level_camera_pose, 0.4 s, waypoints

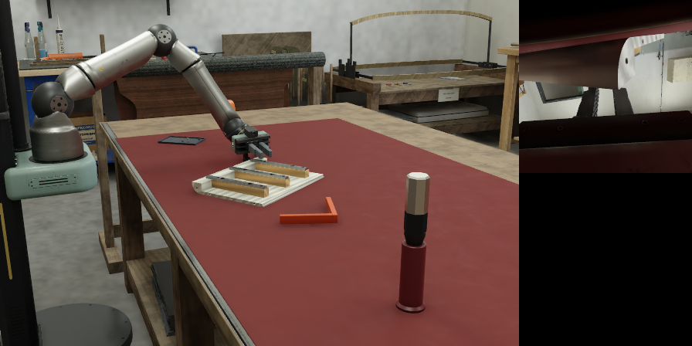R 8 438 1732, 43 14 -89, 90 -4 43, 18. Base. Camera 496, 0 28 96, 100 2 0
R502609683543514411590496543018 B500500500

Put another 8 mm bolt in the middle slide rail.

R499607687540520410592496540018
